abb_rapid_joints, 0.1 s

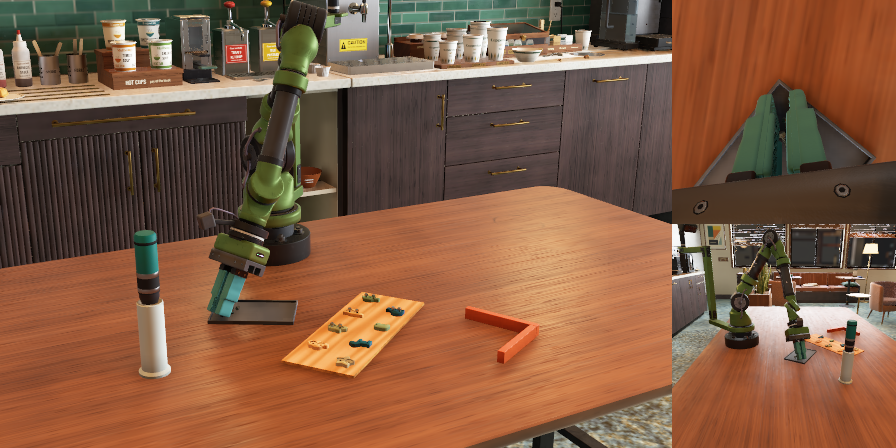R joints 34 26 -38 139 -101 7 -34, 48 -349 22, -21 -45 -87, -90 43 -1, 11. Camera 664 -1599 605, -29 91 -30, 95 31 0
MoveAbsJ [33.9,26.5,-38.2,139.4,-100.7,7.1,-34.3], vmax, fine, tool0;
g_MoveTo 11.1;

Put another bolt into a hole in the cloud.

MoveAbsJ [34.9,26.6,-37.2,139.2,-102.5,7.5,-32.8], vmax, fine, tool0;
